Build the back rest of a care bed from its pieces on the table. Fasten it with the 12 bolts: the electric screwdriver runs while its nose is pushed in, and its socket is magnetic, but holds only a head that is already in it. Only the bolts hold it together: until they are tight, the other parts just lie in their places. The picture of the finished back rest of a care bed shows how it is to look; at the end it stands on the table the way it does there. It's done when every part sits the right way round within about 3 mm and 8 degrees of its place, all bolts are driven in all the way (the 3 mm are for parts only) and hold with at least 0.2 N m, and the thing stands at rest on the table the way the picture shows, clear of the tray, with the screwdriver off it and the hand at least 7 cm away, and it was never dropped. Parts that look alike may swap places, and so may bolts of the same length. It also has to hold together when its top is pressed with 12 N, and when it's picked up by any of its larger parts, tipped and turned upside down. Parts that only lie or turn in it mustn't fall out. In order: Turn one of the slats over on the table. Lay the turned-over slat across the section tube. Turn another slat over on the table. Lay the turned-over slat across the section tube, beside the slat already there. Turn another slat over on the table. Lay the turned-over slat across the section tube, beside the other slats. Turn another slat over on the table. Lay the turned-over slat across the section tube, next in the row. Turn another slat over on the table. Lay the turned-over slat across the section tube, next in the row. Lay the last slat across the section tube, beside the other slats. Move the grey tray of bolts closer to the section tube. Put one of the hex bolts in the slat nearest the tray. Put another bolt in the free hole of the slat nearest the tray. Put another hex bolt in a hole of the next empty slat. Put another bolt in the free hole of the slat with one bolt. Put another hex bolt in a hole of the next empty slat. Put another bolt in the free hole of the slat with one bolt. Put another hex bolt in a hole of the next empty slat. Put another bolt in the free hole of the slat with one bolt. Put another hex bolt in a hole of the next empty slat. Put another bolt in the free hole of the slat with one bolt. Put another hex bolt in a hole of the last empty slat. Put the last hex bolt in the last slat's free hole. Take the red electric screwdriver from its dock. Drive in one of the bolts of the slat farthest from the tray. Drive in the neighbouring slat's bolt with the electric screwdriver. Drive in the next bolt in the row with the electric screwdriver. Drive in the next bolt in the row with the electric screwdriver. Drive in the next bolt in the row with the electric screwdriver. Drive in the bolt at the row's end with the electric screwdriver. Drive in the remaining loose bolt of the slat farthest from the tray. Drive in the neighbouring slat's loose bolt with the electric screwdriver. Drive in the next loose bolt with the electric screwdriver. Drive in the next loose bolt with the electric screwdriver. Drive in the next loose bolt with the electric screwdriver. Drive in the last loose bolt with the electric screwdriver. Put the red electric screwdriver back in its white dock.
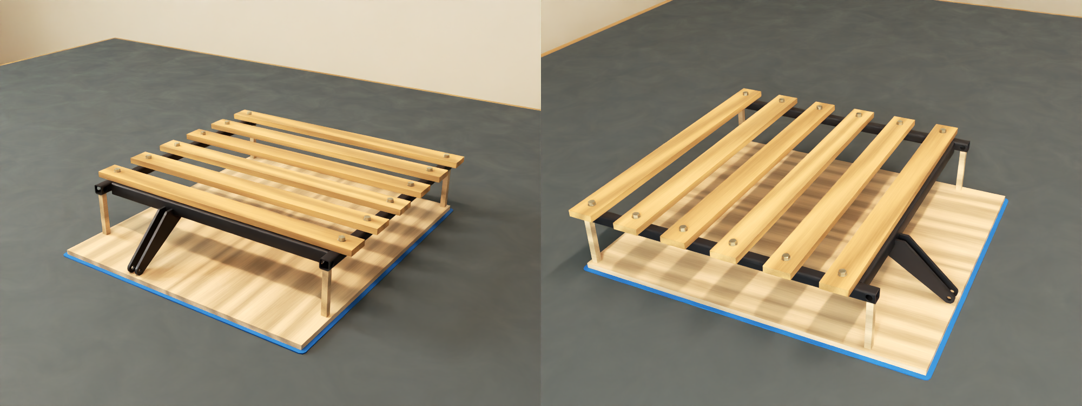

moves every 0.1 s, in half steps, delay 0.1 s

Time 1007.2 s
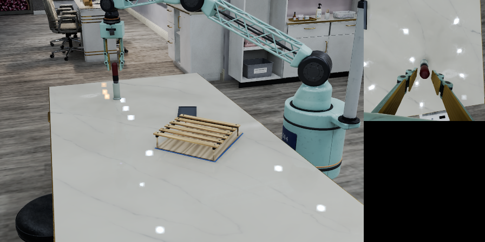C522 R404647821498600504400498502052e514555773

R500418500
R500438500
R502458499
R502482499
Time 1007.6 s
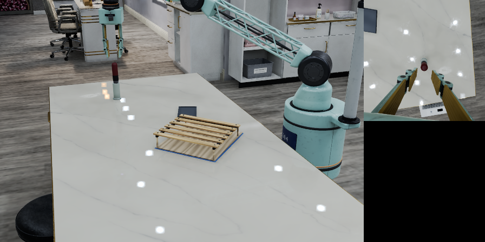C522 R404630821499600504400498502052e514555774

hold
hold
hold
hold
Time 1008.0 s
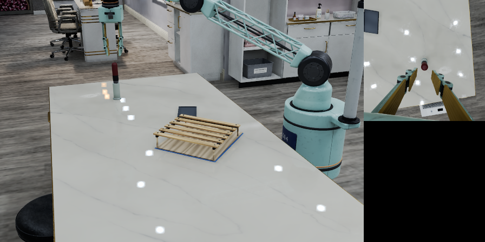C522 R404629821499600504400499502052e514557774

R500500500
hold
hold
hold
